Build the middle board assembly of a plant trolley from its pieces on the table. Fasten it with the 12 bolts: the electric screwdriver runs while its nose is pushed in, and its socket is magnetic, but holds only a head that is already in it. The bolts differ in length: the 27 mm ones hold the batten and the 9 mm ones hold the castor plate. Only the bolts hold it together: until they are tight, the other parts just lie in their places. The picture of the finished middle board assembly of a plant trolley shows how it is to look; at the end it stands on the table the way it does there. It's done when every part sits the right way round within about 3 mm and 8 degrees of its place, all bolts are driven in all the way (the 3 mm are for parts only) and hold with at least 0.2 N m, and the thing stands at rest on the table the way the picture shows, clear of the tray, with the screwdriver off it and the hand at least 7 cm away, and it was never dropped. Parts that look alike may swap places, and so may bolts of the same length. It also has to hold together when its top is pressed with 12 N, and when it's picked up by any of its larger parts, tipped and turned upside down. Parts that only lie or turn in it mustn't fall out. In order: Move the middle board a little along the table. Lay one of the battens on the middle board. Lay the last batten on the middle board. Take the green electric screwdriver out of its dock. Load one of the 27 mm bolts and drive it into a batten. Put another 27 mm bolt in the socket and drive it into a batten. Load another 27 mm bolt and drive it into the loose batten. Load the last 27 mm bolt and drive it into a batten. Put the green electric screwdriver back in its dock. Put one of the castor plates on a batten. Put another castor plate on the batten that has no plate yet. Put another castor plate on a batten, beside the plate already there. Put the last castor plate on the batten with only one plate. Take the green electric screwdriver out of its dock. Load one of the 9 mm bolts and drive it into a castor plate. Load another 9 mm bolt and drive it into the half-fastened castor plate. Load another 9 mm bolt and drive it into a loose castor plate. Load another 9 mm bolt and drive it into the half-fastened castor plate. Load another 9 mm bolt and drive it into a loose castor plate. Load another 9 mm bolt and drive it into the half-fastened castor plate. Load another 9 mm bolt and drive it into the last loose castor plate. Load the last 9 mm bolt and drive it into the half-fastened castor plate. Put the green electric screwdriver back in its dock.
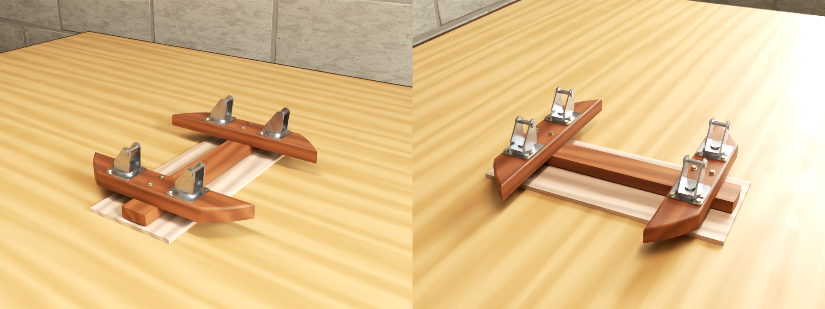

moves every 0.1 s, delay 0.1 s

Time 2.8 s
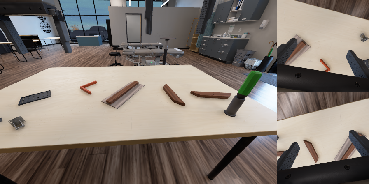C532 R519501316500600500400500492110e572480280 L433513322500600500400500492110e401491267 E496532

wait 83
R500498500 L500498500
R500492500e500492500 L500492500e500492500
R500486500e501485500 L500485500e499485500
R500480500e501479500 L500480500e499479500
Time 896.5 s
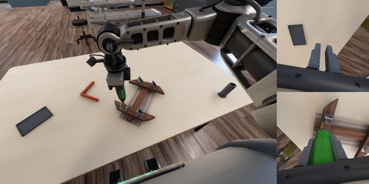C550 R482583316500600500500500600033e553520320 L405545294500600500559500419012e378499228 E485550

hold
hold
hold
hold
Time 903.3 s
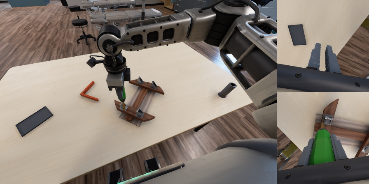C550 R481583315500600500500500600033e553520320 L405545294500600500559500419012e378499227 E485550

hold
hold
hold
hold
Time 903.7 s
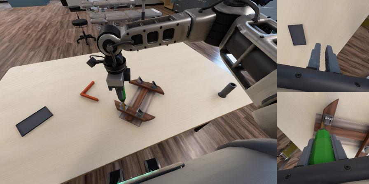C550 R481583315500600500500500600033e553520320 L405545294500600500559500419012e378499227 E485550

hold
hold
hold
hold
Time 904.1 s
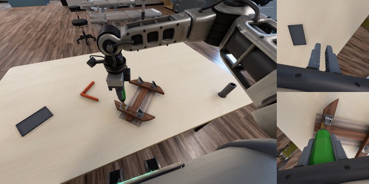C550 R481583315500600500500500600033e553520320 L405545294500600500559500419012e378499227 E485550

hold
R500499500
R500502500
R500504500
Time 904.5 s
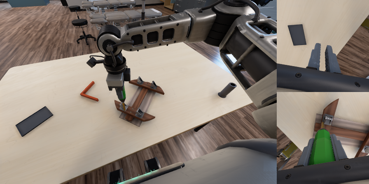C550 R481583315500600500500500600033e553520320 L405545294500600500559500419012e378499227 E485550

R500505500
R500507500
R500506500
R500505500
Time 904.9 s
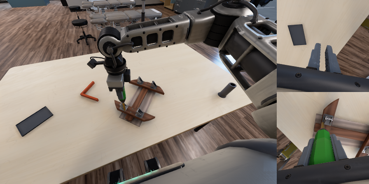C550 R481585315500600500500500600033e553521320 L405545294500600500559500419012e378499228 E485550

hold
hold
hold
hold
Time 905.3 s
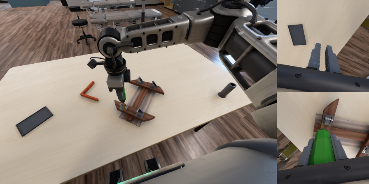C550 R481585315500600500500500600033e553521320 L405545294500600500559500419012e378499228 E485550

R500505500
hold
hold
hold
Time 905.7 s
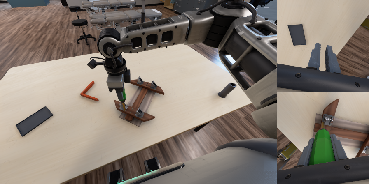C550 R481585315500600500500500600033e553521320 L405545294500600500559500419012e378499228 E485550

hold
hold
hold
hold
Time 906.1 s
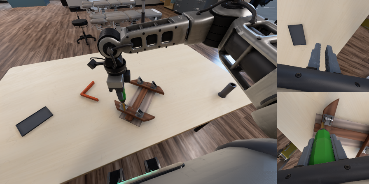C550 R481585315500600500500500600033e553521320 L405545294500600500559500419012e378499228 E485550

R501505500
hold
hold
hold
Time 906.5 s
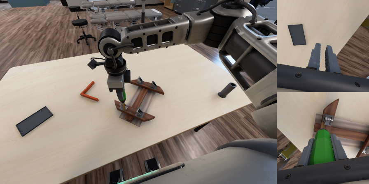C550 R481585315500600500500500600033e553521320 L405545294500600500559500419012e378499228 E485550

hold
R500504500
hold
hold
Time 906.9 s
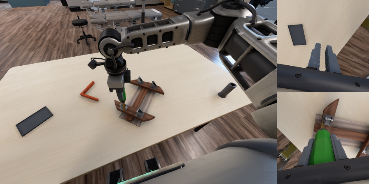C550 R481585315500600500500500600033e553521320 L405545294500600500559500419012e378499228 E485550

R500505500
hold
hold
hold
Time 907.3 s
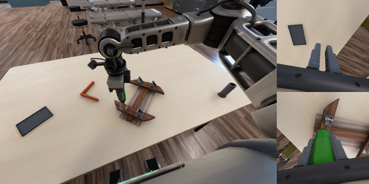C550 R481586315500600500500500600033e553521320 L405545294500600500559500419012e378499228 E485550

hold
hold
hold
hold
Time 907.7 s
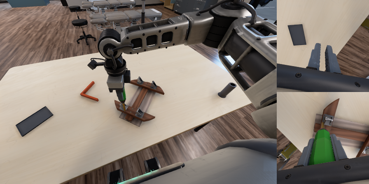C550 R481586315500600500500500600033e553521320 L405545294500600500559500419012e378499228 E485550

hold
R501504500
hold
R500505500
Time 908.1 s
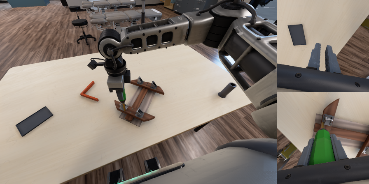C550 R481586315500600500500500600034e553521320 L405545294500600500559500419012e378499228 E485550

R500505500
hold
hold
hold
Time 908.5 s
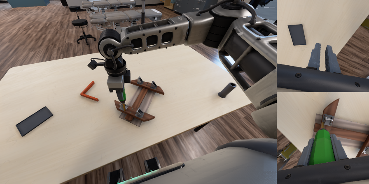C550 R481586315500600500500500600034e553521320 L405545294500600500559500419012e378499228 E485550

hold
hold
hold
hold
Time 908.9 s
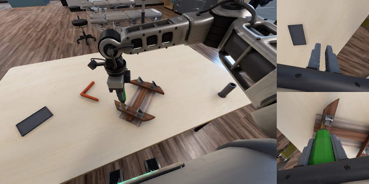C550 R481586315500600500500500600034e553521320 L405545294500600500559500419012e378499228 E485550

hold
hold
hold
hold
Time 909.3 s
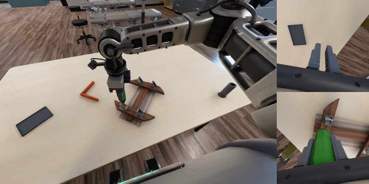C550 R481586315500600500500500600034e553521320 L405545294500600500559500419012e378499228 E485550

hold
hold
hold
hold
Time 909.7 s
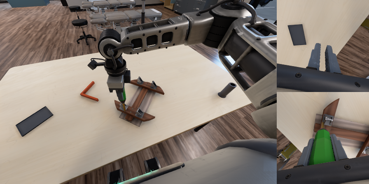C550 R481586315500600500500500600034e553521320 L405545294500600500559500419012e378499228 E485550

hold
hold
hold
hold
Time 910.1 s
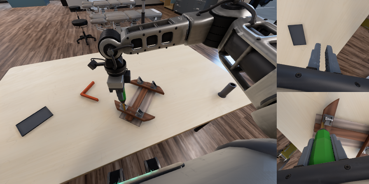C550 R481586315500600500500500600034e553521320 L405545294500600500559500419012e378499228 E485550

hold
hold
hold
hold
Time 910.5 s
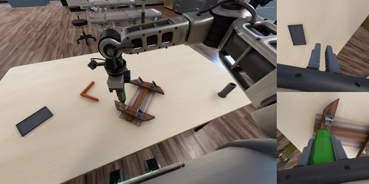C550 R481586315500600500500500600034e553521320 L405545294500600500559500419012e378499228 E485550

hold
hold
hold
hold
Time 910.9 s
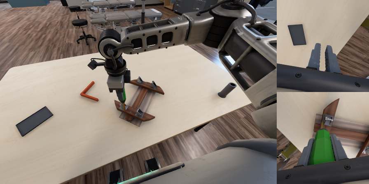C550 R481586315500600500500500600034e553521320 L405545294500600500559500419012e378499228 E485550

hold
hold
R500503500500499501500
R500499500500497501500
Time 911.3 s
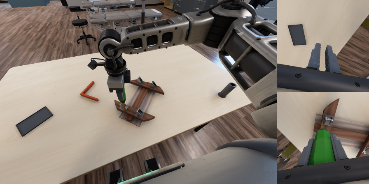C550 R481586315500600500500500600034e553521320 L405545294500600500559500419012e378499228 E485550

R498497498502496498500
R493499493505498494500
R488501489509499490500
R485502487511500488500
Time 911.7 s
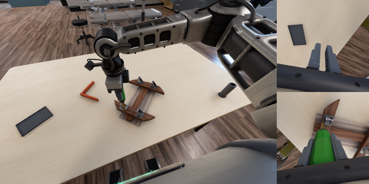C550 R480585314503600504496496600034e549520320 L405545294500600500559500419012e378499228 E485550

R485503486512500487500
R485504486512500487500
R487502488510500489500
R491497492506500492500
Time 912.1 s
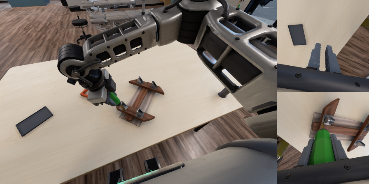C550 R474586308523595521493480598034e529516315 L405545294500600500559500419012e378499228 E485550

R495493496503500496500
hold
hold
hold
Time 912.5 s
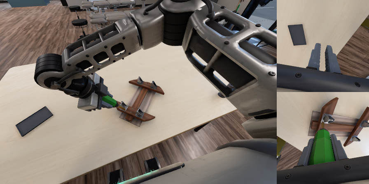C550 R471585306530592527492475596034e521516312 L405545294500600500559500419012e378499228 E485550

hold
hold
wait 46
R501496501
R503491502498500502500
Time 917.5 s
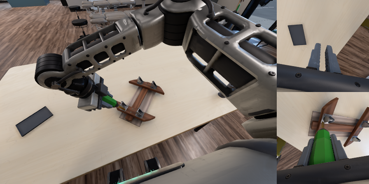C550 R471585306530592527492475596034e521516312 L405545294500600500559500419012e378499227 E485550

R505484504496500505500
R508479506495500506500
R513477508494500507500
R519476509493500507500
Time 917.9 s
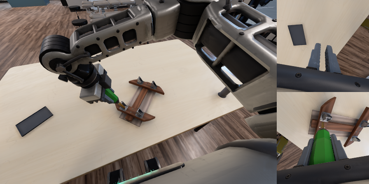C550 R475577309521596520493481598034e532512316 L405545294500600500559500419012e378499227 E485550

R528479511494500506500
R535484512496500505500
R542490512497500503500
R547494513498500501500
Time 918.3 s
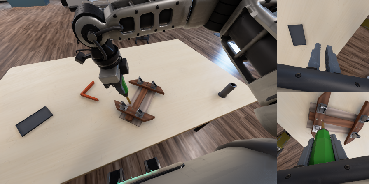C550 R489570314513598513495488599034e553511318 L405545294500600500559500419012e378499227 E485550

R551497513499500501500e555500494
R551497513499500501500
R551496512498500501500
R551495511
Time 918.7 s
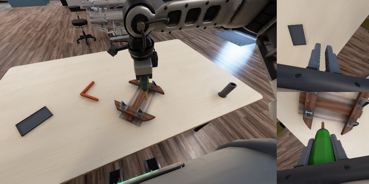C551 R509569319511599511495489599034e571511316 L405545294500600500559500419012e378499227 E485550

R552495511499501501500
R552496512499501501500
R551496513499500501500e544508471
R550496513499500500500
